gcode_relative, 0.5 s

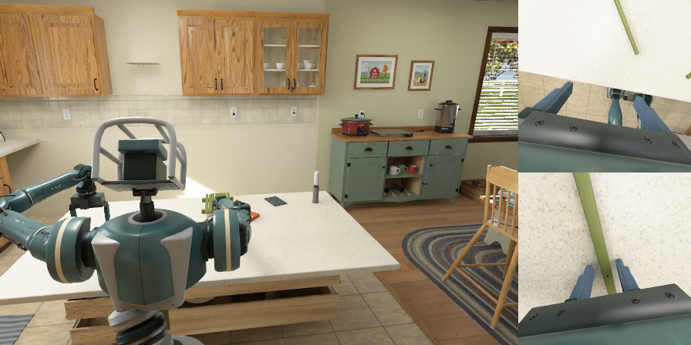R 638 -204 779, 0 0 -100, 64 77 0, 40. L 431 309 1008, 0 0 -100, -1 -100 0, 110. Base. Camera -816 -195 1568, 95 -13 -29, -13 -99 0

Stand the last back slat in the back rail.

T1 G91 G1 X-0.1 Y-1.0 Z-0.8 A0.0 B0.0 C0.0 S0.1
